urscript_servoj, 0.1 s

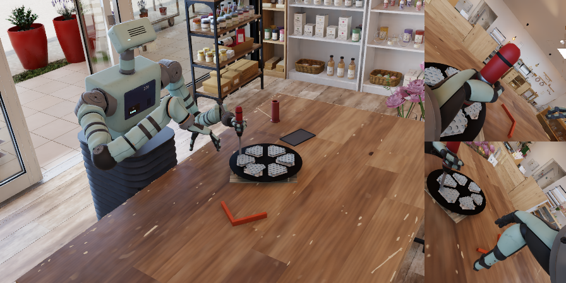R joints 71 49 -36 110 94 -101 60, 541 -100 217, 1 0 -100, 82 57 1, 81, tips 13 -11 103, 18 87 105, 3 89 105. L joints 15 20 -6 124 43 -41 97, 528 129 182, 42 -91 0, -90 -42 9, 0, tips 29 -53 87, 17 -30 58, 4 -30 58. Torso joints 184. Base. Camera 1442 -1170 1007, -55 68 -48, 80 60 -7
servoj([1.2445, 0.8602, -0.6254, 1.9169, 1.6429, -1.7607, 1.0502]) # right
rq_move(0) # right
set_thumb([0.013, -0.011, 0.103]) # right
set_index([0.018, 0.087, 0.105]) # right
set_middle([0.003, 0.089, 0.105]) # right
servoj([0.2548, 0.3575, -0.1062, 2.1659, 0.7550, -0.7093, 1.6999]) # left
rq_move(255) # left
set_thumb([0.029, -0.053, 0.087]) # left
set_index([0.017, -0.030, 0.058]) # left
set_middle([0.004, -0.030, 0.058]) # left
set_torso([0.184])
set_base([0.000, 0.000, 0.0000])

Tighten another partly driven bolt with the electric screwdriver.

set_index([0.018, 0.089, 0.104]) # right
servoj([0.2603, 0.3532, -0.1025, 2.1678, 0.7570, -0.7179, 1.7089]) # left
set_thumb([0.028, -0.055, 0.086]) # left
set_index([0.018, -0.038, 0.047]) # left
set_middle([0.004, -0.038, 0.049]) # left
set_base([0.000, 0.000, -0.0001])
